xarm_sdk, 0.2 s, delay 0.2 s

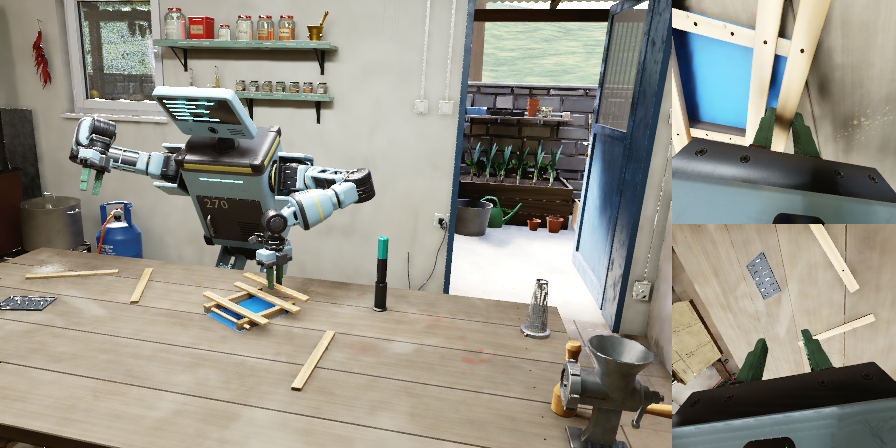R 462 -331 328, 43 0 -90, -90 0 -43, 48. L 440 306 62, 0 0 -100, -87 49 0, 24. Base. Camera 1918 852 691, -94 -22 -26, -24 97 3
right.set_servo_cartesian([461.5, -330.7, 327.8, -154.8, 0.2, -89.9])
right.set_gripper_position(370)
left.set_servo_cartesian([440.3, 306.5, 61.7, 179.7, 0.1, -119.1])
left.set_gripper_position(184)
base.move(0.0, 0.0, 0.0)

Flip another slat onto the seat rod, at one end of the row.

right.set_servo_cartesian([461.2, -330.7, 328.0, -154.8, 0.2, -89.9])
left.set_servo_cartesian([440.5, 306.6, 58.5, 179.8, 0.1, -119.1])
left.set_gripper_position(0)
